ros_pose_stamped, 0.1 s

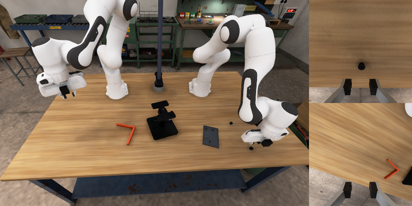R 399 -521 279, 0 -1 -100, -42 91 -1, 32. L 605 504 70, -1 0 -100, -1 100 0, 32. Camera 991 -105 770, -72 5 -69, 6 100 1
right_pose: {position: {x: 0.3986, y: -0.5215, z: 0.2793}, orientation: {x: -0.216, y: 0.976, z: -0.004, w: 0.000}}
right_gripper: {position: 0.0320}
left_pose: {position: {x: 0.6045, y: 0.5044, z: 0.0696}, orientation: {x: 0.005, y: -1.000, z: 0.001, w: 0.004}}
left_gripper: {position: 0.0319}

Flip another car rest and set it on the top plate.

right_pose: {position: {x: 0.3984, y: -0.5216, z: 0.2792}, orientation: {x: -0.216, y: 0.976, z: -0.004, w: 0.001}}
left_pose: {position: {x: 0.6057, y: 0.5073, z: 0.0658}, orientation: {x: 0.005, y: -1.000, z: -0.001, w: 0.002}}
